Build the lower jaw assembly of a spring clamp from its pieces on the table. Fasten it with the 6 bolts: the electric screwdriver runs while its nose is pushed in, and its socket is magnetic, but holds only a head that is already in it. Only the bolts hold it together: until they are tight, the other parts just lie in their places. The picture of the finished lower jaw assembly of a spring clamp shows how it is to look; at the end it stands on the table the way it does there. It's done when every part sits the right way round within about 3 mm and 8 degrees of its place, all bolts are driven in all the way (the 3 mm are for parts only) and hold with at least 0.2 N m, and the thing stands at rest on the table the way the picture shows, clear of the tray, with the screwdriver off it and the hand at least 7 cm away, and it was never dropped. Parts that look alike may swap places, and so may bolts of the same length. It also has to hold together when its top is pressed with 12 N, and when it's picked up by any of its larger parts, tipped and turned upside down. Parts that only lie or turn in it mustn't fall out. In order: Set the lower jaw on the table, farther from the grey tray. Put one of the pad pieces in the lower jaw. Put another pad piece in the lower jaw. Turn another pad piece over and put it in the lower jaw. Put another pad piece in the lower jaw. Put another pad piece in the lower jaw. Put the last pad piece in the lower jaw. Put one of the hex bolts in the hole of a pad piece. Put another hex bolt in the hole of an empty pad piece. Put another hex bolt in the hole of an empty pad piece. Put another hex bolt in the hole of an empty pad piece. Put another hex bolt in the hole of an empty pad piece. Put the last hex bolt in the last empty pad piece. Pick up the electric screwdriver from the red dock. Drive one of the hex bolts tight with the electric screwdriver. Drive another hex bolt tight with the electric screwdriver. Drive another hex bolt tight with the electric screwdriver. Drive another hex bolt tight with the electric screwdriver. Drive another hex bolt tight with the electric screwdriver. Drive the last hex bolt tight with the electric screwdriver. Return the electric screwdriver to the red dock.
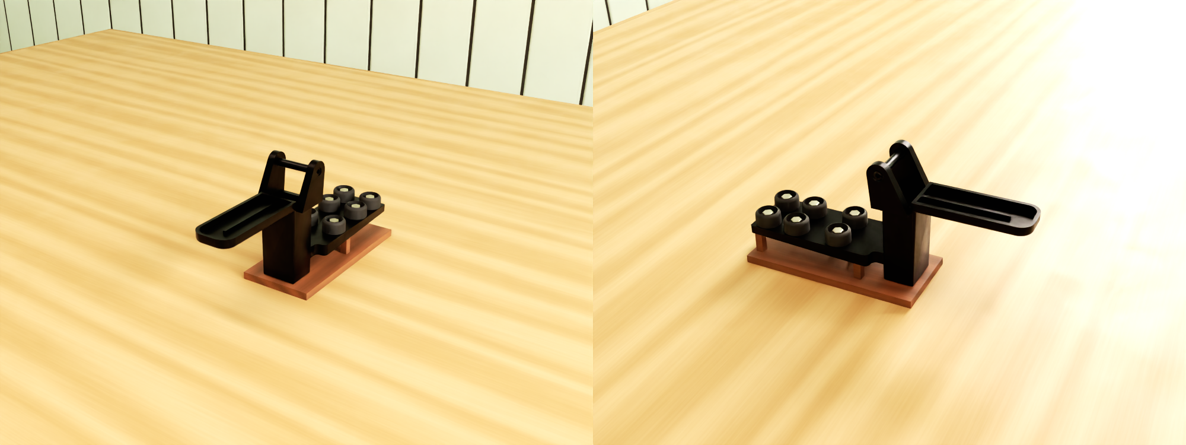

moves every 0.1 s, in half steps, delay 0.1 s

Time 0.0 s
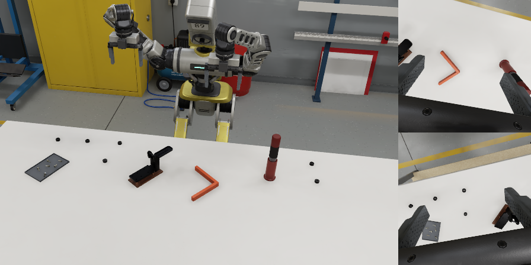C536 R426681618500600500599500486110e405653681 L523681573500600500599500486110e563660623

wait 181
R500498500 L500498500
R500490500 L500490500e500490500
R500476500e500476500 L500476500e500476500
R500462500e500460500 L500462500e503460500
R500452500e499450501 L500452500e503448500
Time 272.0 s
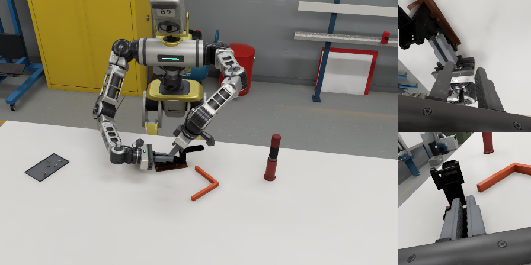C536 R476753553597517515516500401008e396737611 L478731534454587520460500408032e537679586

hold
hold
hold
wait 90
R500500500500500500514
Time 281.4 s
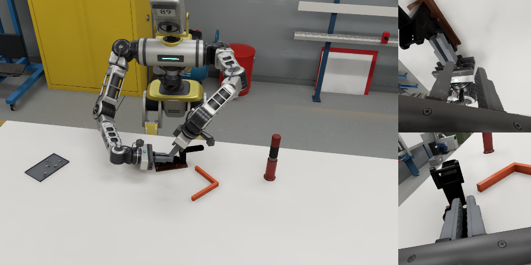C536 R476753552597517515515500401008e396737611 L478731534454587520460500408032e537679586

R500500500500500500505
hold
hold
hold
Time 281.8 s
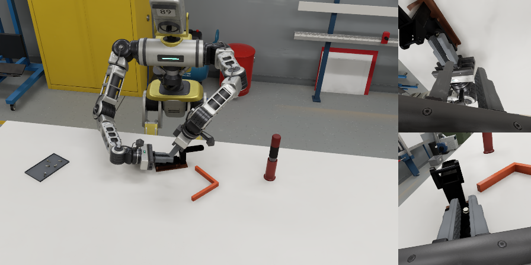C536 R476753552597517515515500401013e396737611 L478731534454587520460500408032e537679586

R500496500
R497492500
R487486499500500503500
R477484498502500504500
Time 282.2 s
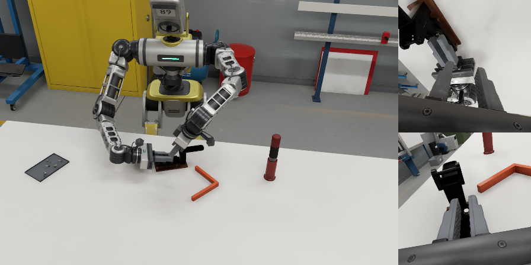C536 R475752552597518515515500401013e396737611 L478731534454587520460500408032e537679586

R463486498502500510500
R446490496502500518500
R428496495502502524500
R414502496504502528504
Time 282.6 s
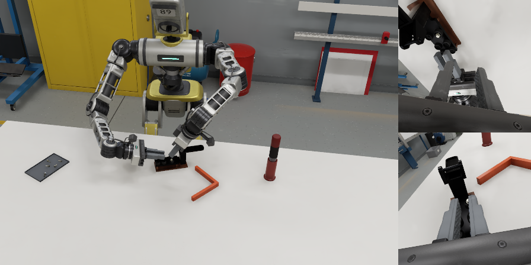C536 R465749552595528515515503401013e389734611 L478731534454587520460500408032e537679586

R407506497504504531500
R405506496504504531500
R402508496504504531500
R401508495502504532500
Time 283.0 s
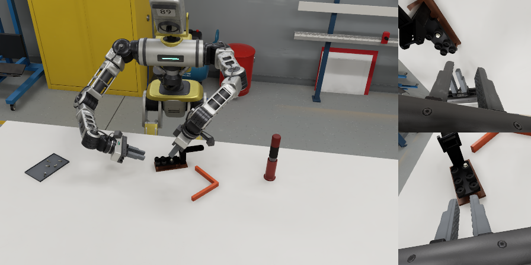C536 R444750551586549514510509401017e377727613 L478731534454587520460500408032e537679586

R402508496504506534500
R402508499502506532500
R404506498502506532500
R405506496502506532500
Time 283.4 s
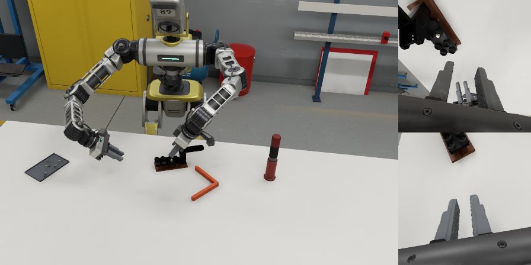C536 R422752551572568511503513401017e368719615 L478731534454587520460500408032e537679586

R405506493501506531500
R402506493501508531500
R404504495500508533500
R405502496500508533500
